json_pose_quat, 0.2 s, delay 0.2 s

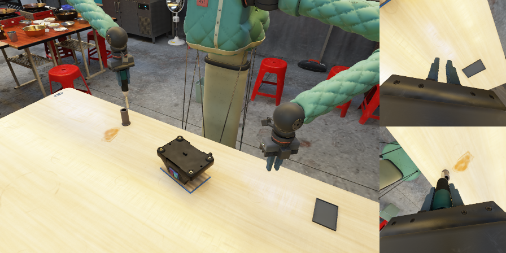R 518 -256 259, 1 0 -100, 95 -32 1, 32. L 616 496 181, 0 0 -100, -63 78 0, 18. Camera 1282 542 797, -70 -40 -60, -50 86 2
{"right": {"position": [0.518, -0.256, 0.259], "rotation": [0.001, 0.813, 0.582, 0.003], "gripper": 0.032}, "left": {"position": [0.616, 0.496, 0.181], "rotation": [0.001, -0.335, 0.942, -0.002], "gripper": 0.018}}

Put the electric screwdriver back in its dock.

{"right": {"position": [0.509, -0.305, 0.256], "rotation": [0.002, 0.813, 0.582, 0.002], "gripper": 0.000}}
